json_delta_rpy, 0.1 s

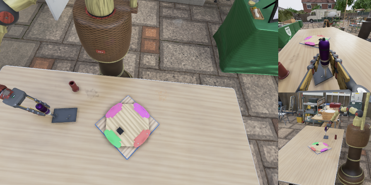R 615 -254 146, 23 90 -36, 97 -24 1, 34. Base. Camera 858 241 959, -45 4 -89, -7 99 8

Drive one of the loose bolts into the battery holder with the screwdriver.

{"arm": {"position": {"x": 0.4, "y": 0.8, "z": 1.2}, "rotation": {"roll": 0.0, "pitch": 0.1, "yaw": 0.4}, "grip": 0.16}}
